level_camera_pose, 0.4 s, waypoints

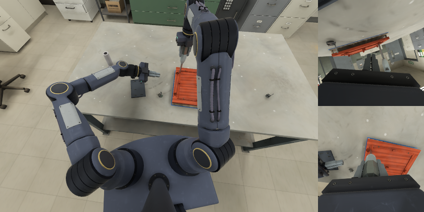R 147 491 594, 0 100 0, 99 0 14, 34. L -7 602 532, 92 37 12, 3 -39 92, 2. Base. Camera 691, 0 89 45, 100 0 0
R537623398500600500599500514034 L498651383592537512503461592002 B500500500

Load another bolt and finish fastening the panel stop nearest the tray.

R537624399499600500599501514001 L504649383597520513487495599000
